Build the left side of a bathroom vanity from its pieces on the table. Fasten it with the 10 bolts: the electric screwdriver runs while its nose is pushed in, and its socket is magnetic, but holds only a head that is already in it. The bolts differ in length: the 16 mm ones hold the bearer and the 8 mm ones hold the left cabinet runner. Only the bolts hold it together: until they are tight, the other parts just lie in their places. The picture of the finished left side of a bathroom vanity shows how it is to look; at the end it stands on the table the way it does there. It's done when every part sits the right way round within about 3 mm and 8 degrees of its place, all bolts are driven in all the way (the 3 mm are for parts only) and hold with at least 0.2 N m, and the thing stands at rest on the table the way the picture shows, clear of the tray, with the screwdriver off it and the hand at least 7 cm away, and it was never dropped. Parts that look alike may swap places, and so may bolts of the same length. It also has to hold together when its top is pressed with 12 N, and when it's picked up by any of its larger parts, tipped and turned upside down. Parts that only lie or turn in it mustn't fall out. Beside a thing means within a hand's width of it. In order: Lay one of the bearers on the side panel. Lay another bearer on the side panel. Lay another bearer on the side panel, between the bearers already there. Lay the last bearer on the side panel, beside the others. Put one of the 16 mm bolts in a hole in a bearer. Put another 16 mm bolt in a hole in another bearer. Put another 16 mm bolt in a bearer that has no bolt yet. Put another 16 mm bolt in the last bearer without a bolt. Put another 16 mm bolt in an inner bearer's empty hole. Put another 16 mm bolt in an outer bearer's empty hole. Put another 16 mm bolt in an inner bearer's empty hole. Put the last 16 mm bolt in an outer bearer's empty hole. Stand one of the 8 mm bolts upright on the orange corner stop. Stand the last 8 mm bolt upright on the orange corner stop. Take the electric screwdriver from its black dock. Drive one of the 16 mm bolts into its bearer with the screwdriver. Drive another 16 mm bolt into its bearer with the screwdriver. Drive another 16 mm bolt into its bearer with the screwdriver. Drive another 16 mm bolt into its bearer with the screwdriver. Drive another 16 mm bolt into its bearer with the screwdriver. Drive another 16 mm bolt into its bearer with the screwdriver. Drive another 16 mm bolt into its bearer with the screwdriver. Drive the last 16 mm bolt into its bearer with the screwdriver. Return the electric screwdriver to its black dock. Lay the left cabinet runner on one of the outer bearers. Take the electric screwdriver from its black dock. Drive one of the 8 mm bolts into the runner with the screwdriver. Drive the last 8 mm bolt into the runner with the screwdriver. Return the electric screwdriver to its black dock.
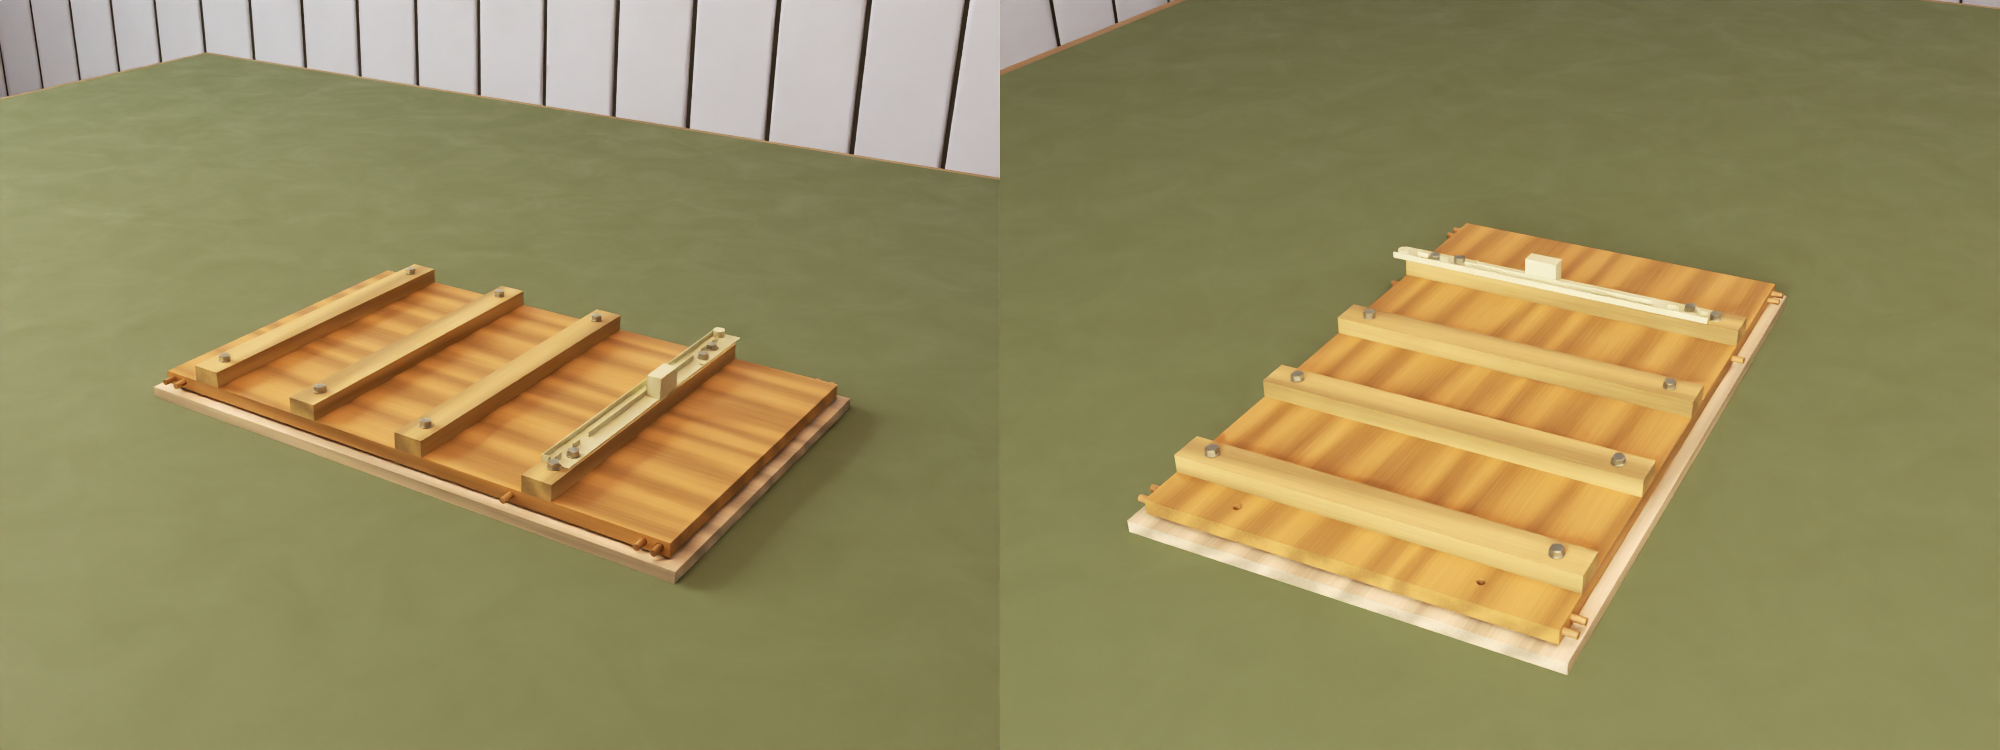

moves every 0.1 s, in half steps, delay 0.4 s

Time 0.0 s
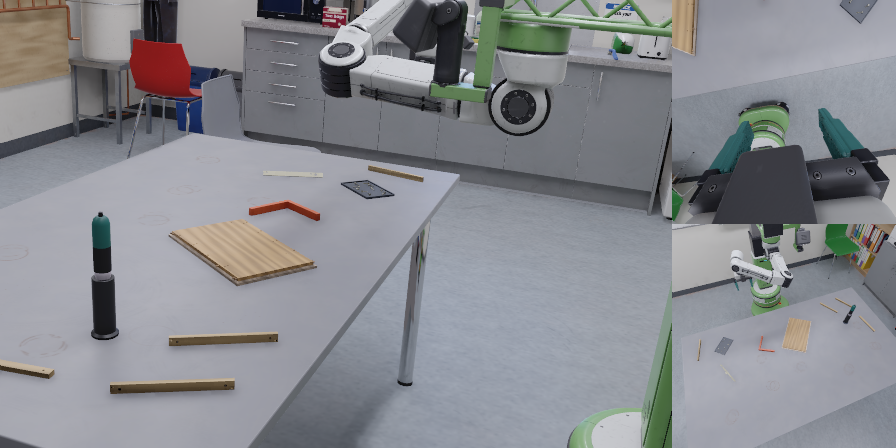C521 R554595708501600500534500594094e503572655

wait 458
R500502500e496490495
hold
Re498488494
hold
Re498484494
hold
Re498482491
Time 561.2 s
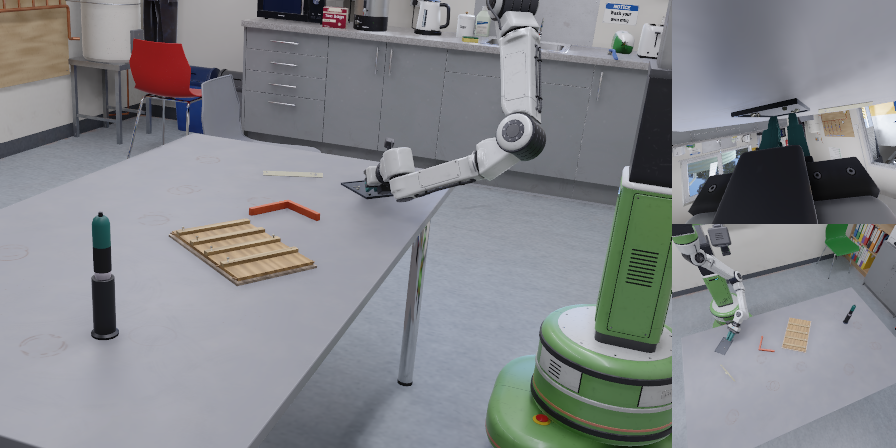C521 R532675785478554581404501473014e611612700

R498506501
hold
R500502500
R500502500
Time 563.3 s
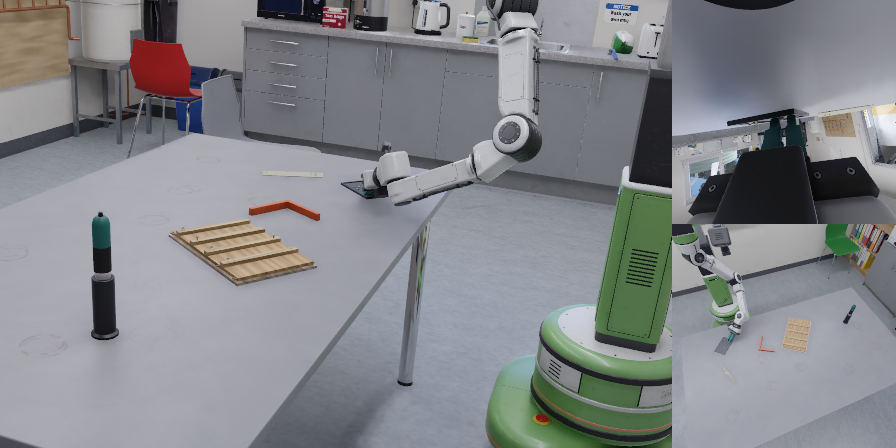C521 R531677786478554581404501474011e611613702

hold
hold
hold
hold
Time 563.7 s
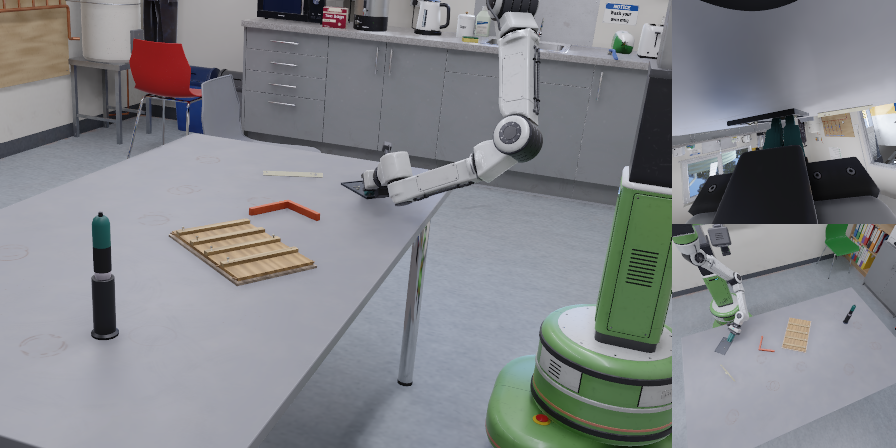C521 R531677786478554581404501474007e611613702

hold
hold
hold
hold
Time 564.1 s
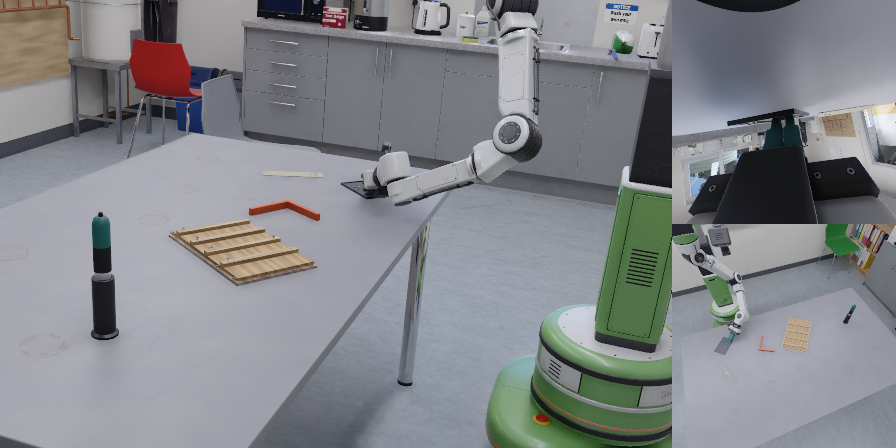C521 R531677785478554581404501474006e611613702

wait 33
R500498500
R501492502
R501480502
R500468500
R495454494497500503500
R488438489494504508500
R476436476489508515500
R460452458480514523500
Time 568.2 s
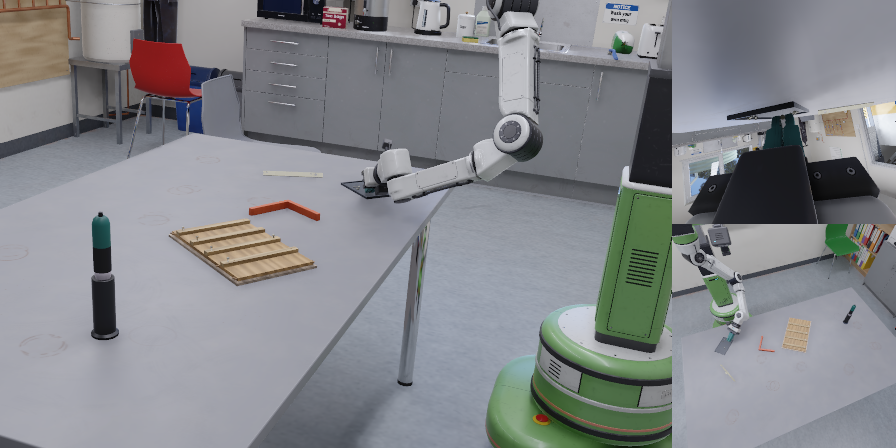C521 R531673786478554581404501474006e610612700

R450468445475518529500
R444480442472520532500
R443486441472522532500
R442490442471524531500
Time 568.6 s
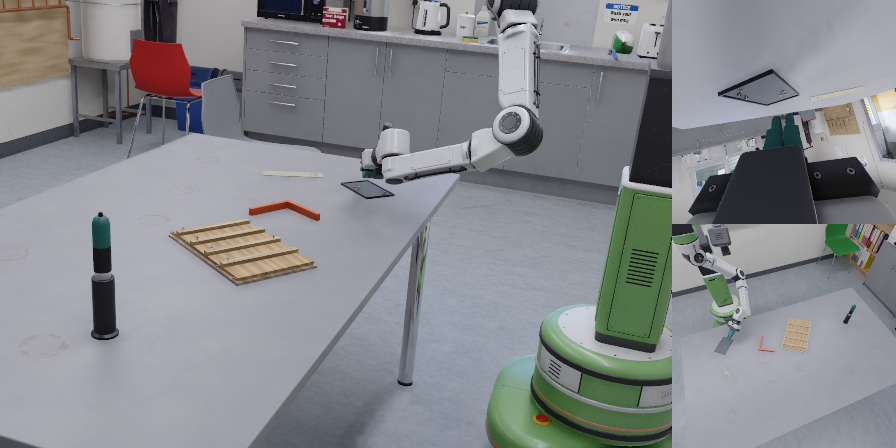C521 R526662780477559577403488480006e606605691

R443492441470524529500
R445492439470524529500
R443492438470526529500e456460477
R442494439468526528500
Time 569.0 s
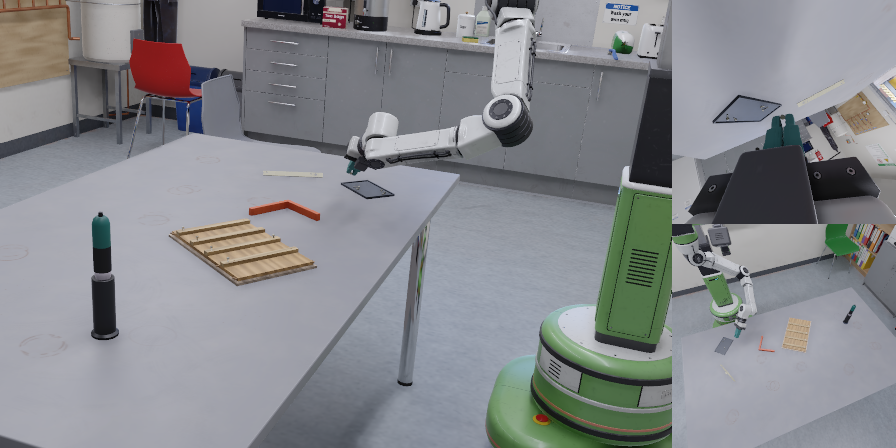C521 R514658768474568568407464501006e597598686

R442496439468526528500
R443498441469528525500
R441498438467528523500
R441500435467530523500e455464494
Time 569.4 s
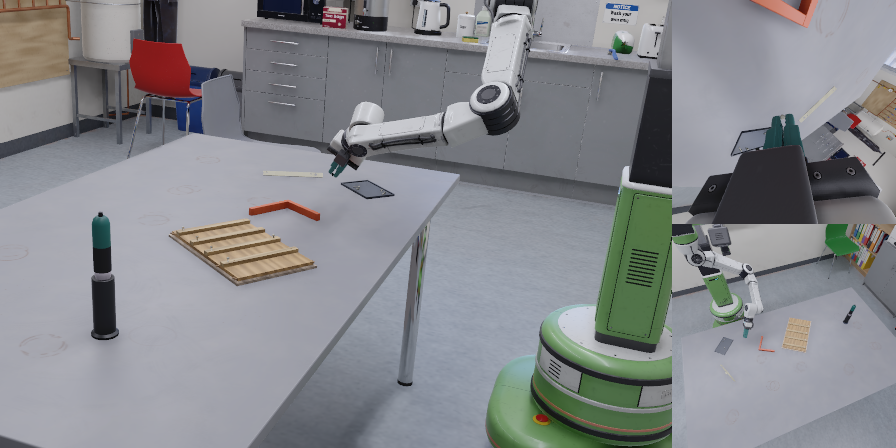C521 R501657755470577557419448528006e588590681

R442502434466530522500
R441502432467530520500
R441502435466530519500
R442504434465530517500
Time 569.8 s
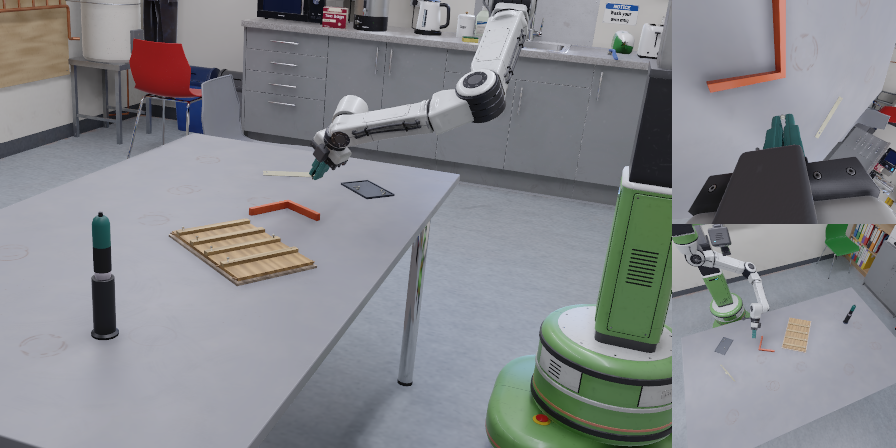C521 R487657740466584543441445560006e579584680

R441506432466530516500e456474507
R438506432465532515500
R436504436465532515500
R438502435464532513500
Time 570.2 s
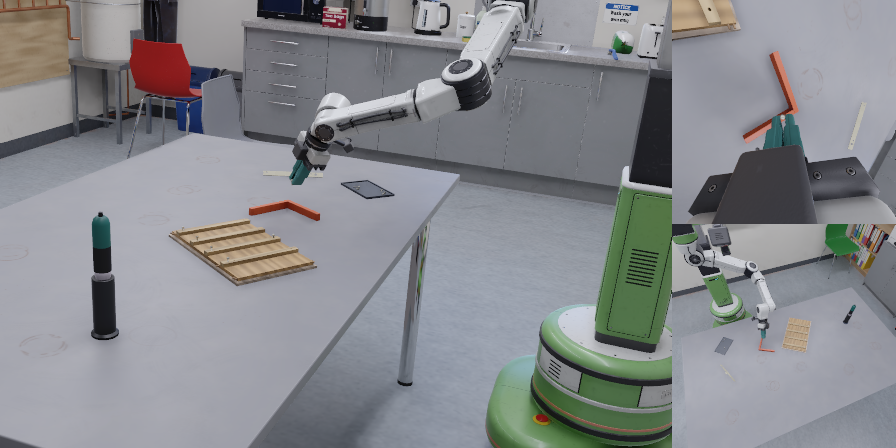C521 R476657728463588531462455581006e570578681

R444506435465532512500
R448518437468530509500
R457532447474524507500e462508536
R473542465480516504500
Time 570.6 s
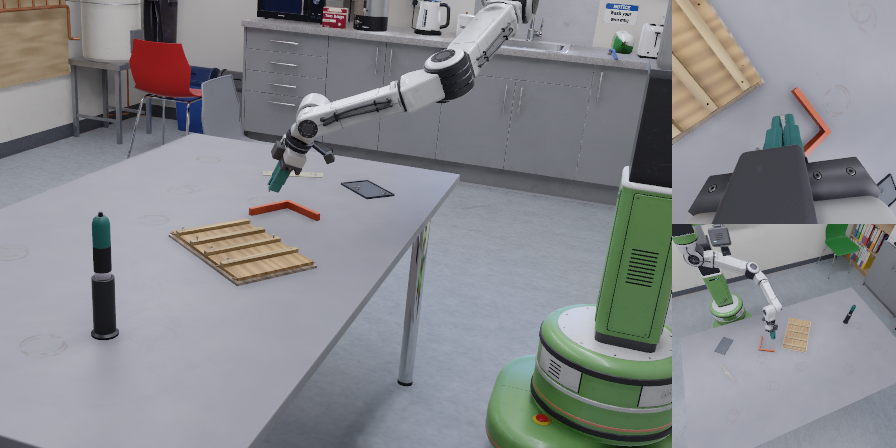C521 R462659713460590518487475596006e560575684

R486542481487508503500
R492538491494504502500
R497528497
R499516498
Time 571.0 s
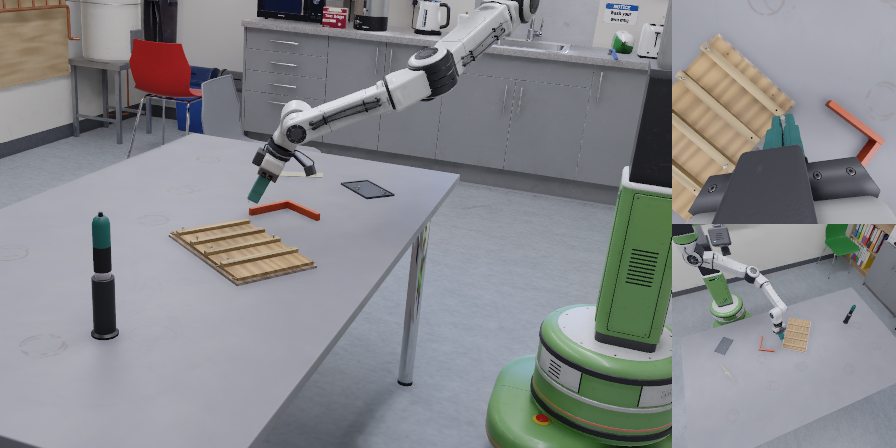C521 R453664702458590508506494600006e553576691

R498510501
hold
R500500500
hold
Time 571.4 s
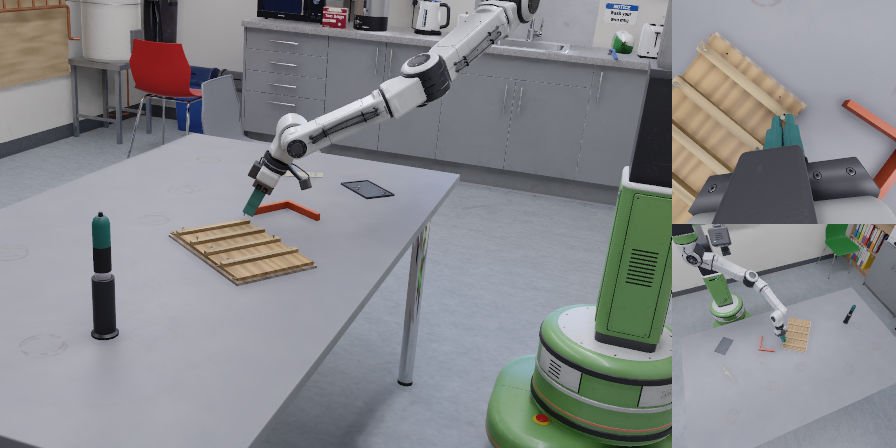C521 R452671701457590506508497600006e551580696

hold
hold
hold
hold
hold
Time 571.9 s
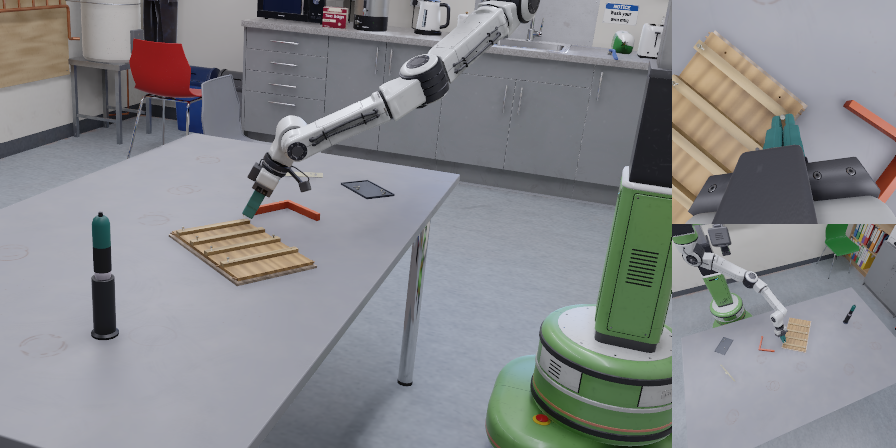C521 R452671701457590506508497600006e551581696

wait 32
R501502502503500497500
R501506504507500496500
R500506506
R500504503
R500502500
R500502500
R500502503
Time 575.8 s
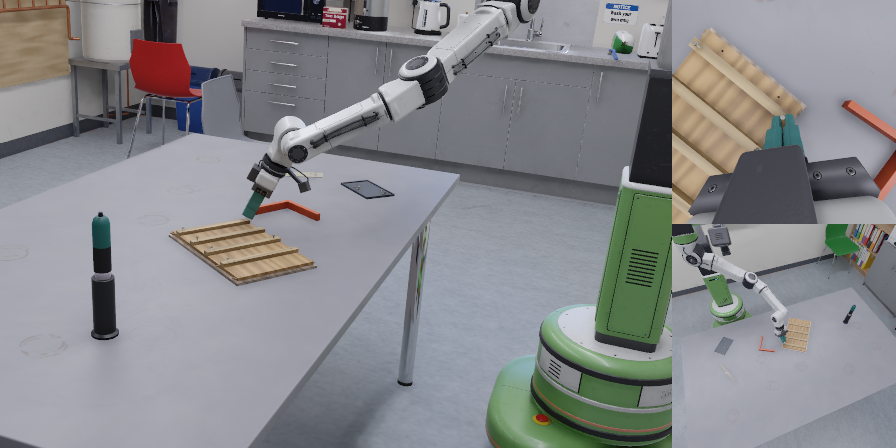C521 R452672702458590509508493600006e550582698

hold
hold
R500500500
hold
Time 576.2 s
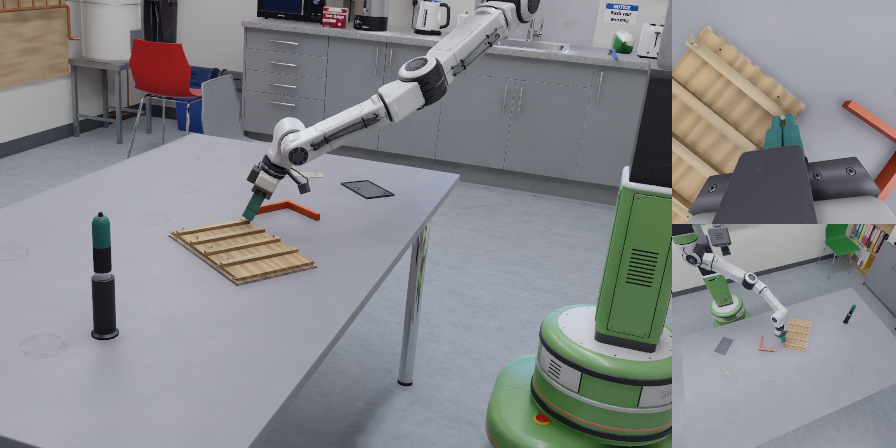C521 R452673702458590509507493600006e550583698

hold
R500502500
hold
R500500500
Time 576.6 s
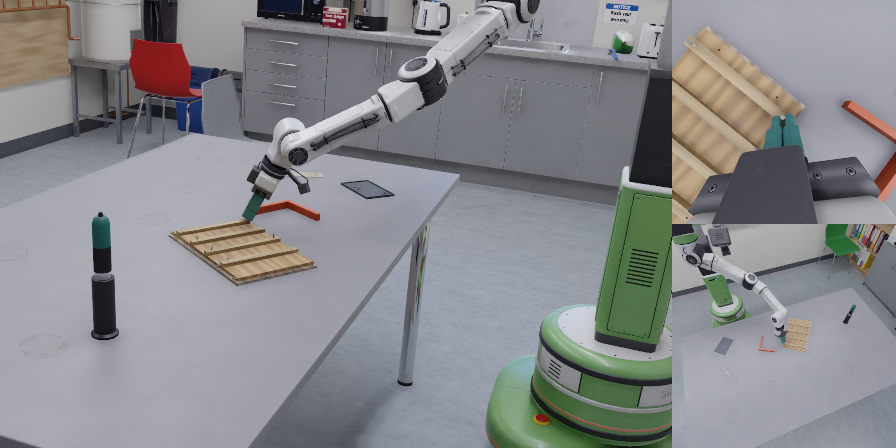C521 R452673702458590509508493600006e550583699

hold
hold
hold
hold
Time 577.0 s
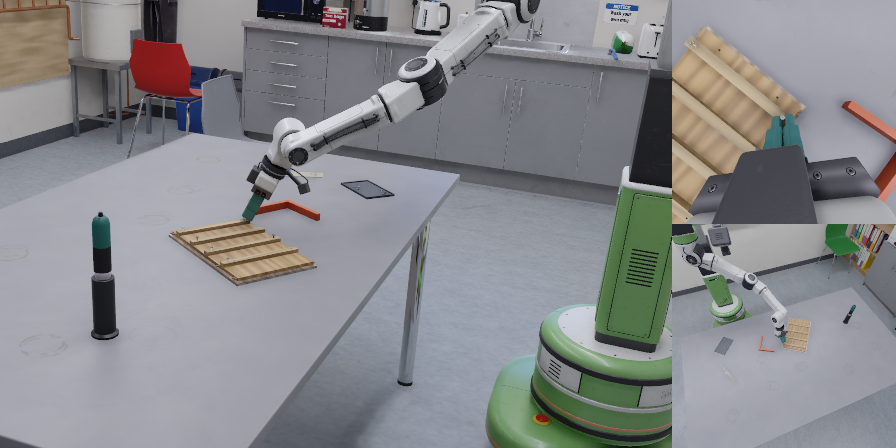C521 R452673702458590509508493600006e550583699

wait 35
R502498499
R502496499
R500494500
hold
R502498499
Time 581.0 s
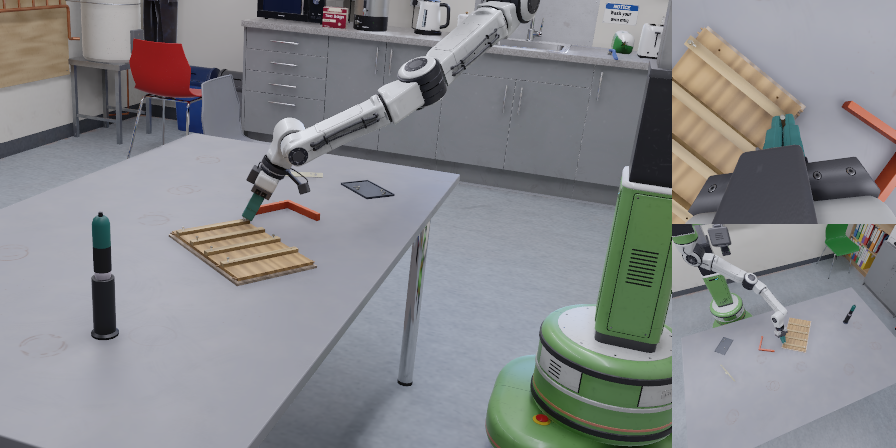C521 R452673702458590509508493600006e550583698

hold
R500500500
hold
R500502500
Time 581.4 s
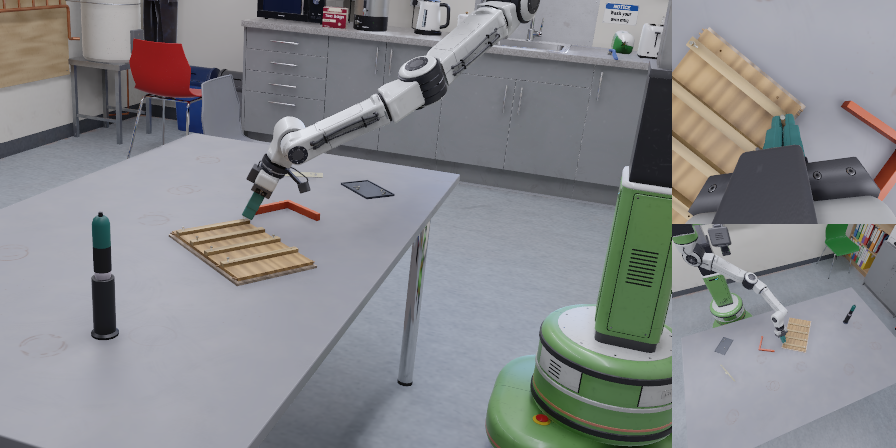C521 R452672701458590509508494600006e550582698

hold
hold
R500500503
R500502503
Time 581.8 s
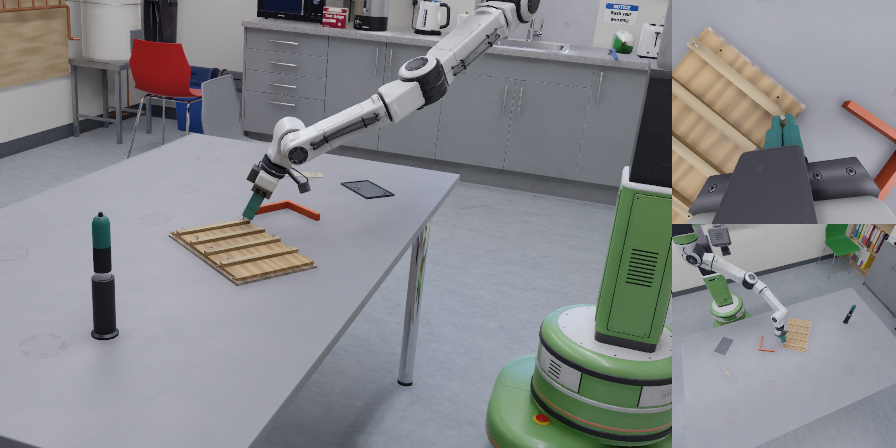C521 R452673701458590509507494600006e550582698

hold
R500502500
hold
R502504499
hold
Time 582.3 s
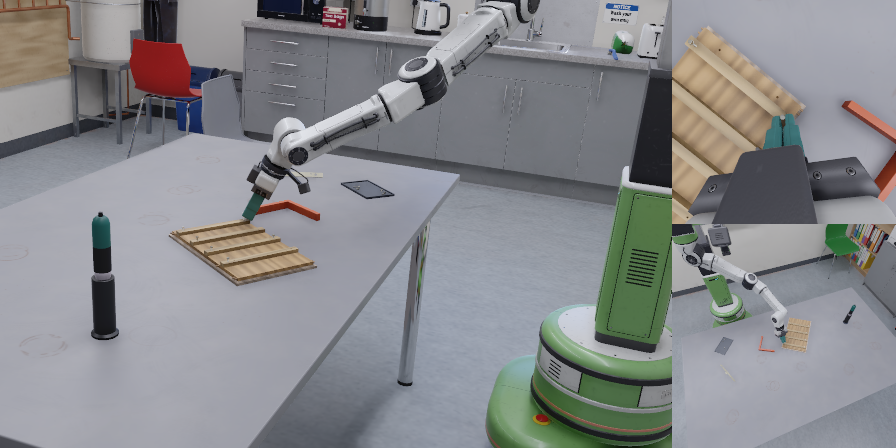C521 R452673702458590509508493600006e550583699

R500500500
hold
hold
hold
hold
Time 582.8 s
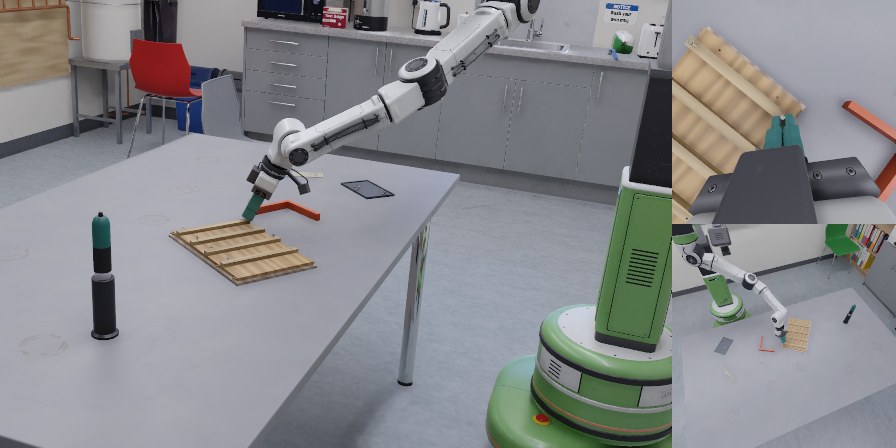C521 R452673702458590509508493599006e550583699

hold
hold
hold
hold
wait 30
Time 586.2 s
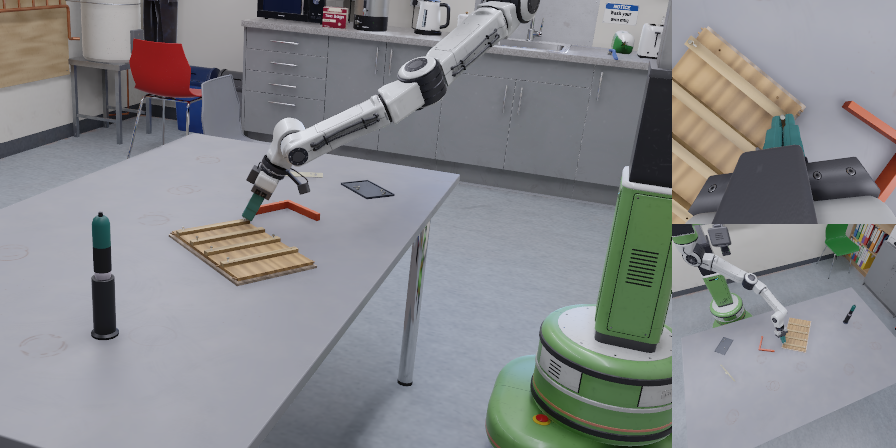C521 R452673702458590509508494600006e550583699

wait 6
R502500499
hold
hold
hold
R498498501
hold
R500498500
hold
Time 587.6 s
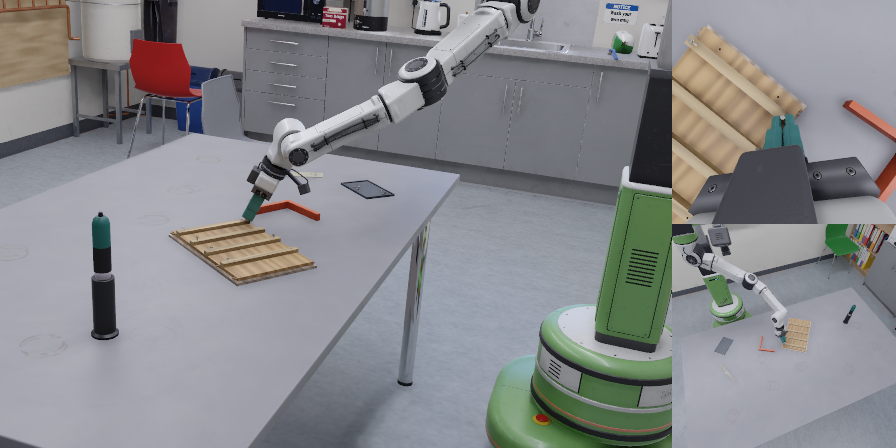C521 R452673701458590509508493600006e550583699

R502500499
hold
hold
hold
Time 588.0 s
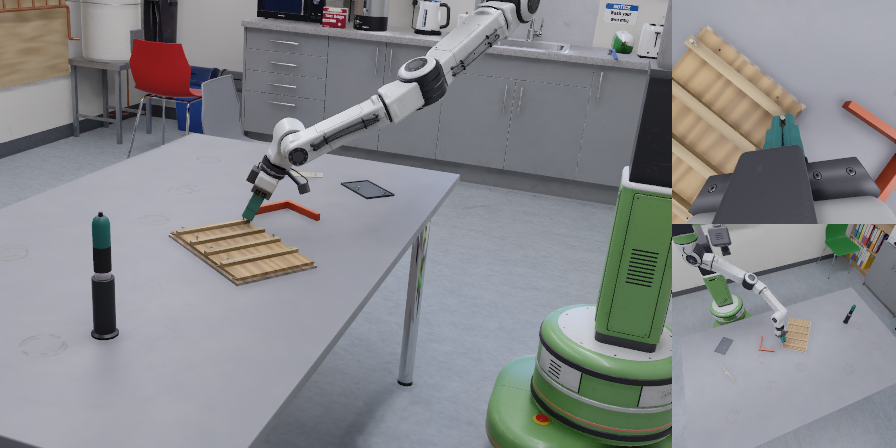C521 R452673702458590509508494600006e550583699

hold
hold
hold
hold
